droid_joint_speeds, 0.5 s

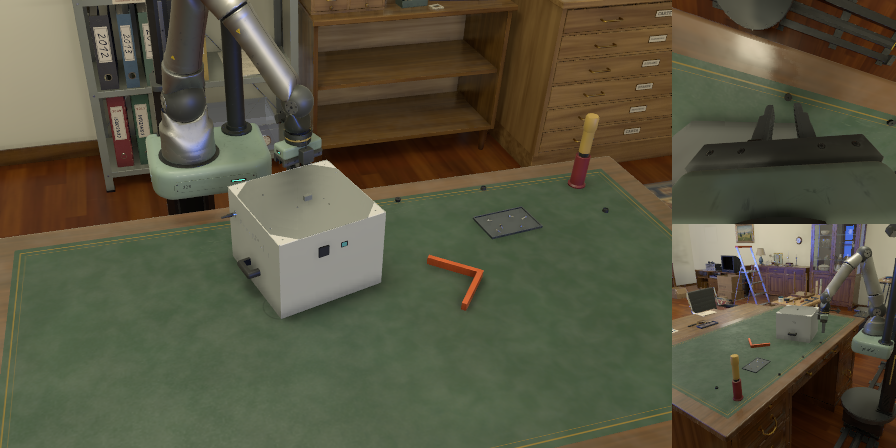R joints -11 15 33 130 -14 37 33, 321 239 93, 1 0 -100, -35 94 0, 28. Torso joints 430. Base. Camera 1854 -133 1065, -79 24 -57, 28 96 2

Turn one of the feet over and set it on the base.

[-0.16, 0.20, -0.15, -0.05, -0.15, -0.11, 0.35, 0.75, 0.000, 0.000, 0.000, 0.000]
